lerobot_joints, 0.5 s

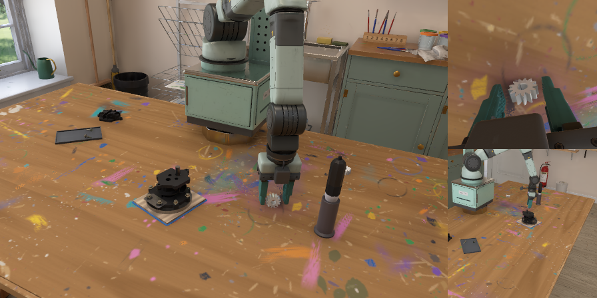R joints -45 58 -5 101 11 26 2, 344 283 29, -7 -4 -100, 50 -87 0, 50. Camera 1057 463 545, -80 -37 -47, -43 90 3
{"j1.pos": -45.4, "j2.pos": 58.4, "j3.pos": -4.8, "j4.pos": 100.6, "j5.pos": 11.5, "j6.pos": 26.0, "j7.pos": 2.2, "grip.pos": 53}

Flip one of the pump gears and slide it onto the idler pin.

{"j1.pos": -46.8, "j2.pos": 54.9, "j3.pos": -3.2, "j4.pos": 117.2, "j5.pos": 12.8, "j6.pos": -6.9, "j7.pos": 2.5, "grip.pos": 53}
